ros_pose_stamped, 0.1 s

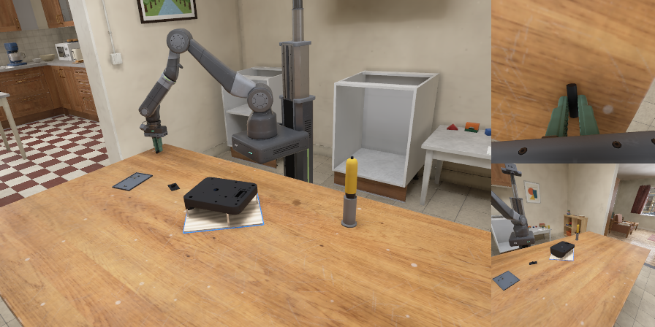R 475 -359 22, 1 1 -100, 66 -75 0, 12. Base. Camera 919 1320 630, -45 -80 -40, -85 52 -8
pose: {position: {x: 0.4753, y: -0.3588, z: 0.0222}, orientation: {x: -0.937, y: -0.351, z: -0.007, w: 0.004}}
gripper: {position: 0.0122}
base: {forward: 0.0000, left: 0.0000, turn_left: 0.000}

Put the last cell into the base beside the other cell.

pose: {position: {x: 0.4753, y: -0.3561, z: 0.0363}, orientation: {x: -0.936, y: -0.351, z: -0.007, w: 0.004}}
gripper: {position: 0.0094}
